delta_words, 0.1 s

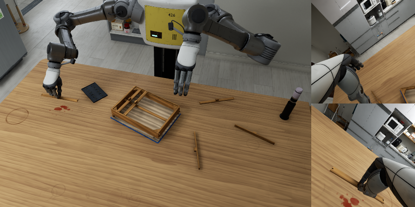R -517 929 931, -2 100 -3, -27 -3 -96, 0, tips 17 40 134, 18 58 135, 7 49 68, -11 47 60. L 92 637 714, 0 100 0, 26 0 97, 104, tips 9 10 133, 25 -112 135, 7 -113 135, -11 -113 131. Base. Camera 1816, -1 73 68, 100 1 0

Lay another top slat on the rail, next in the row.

R right 58 near 10 ccw 10 tipright 1t503529488i506471485m500500500r500500500 L right 0 tipaway 0 B500500500
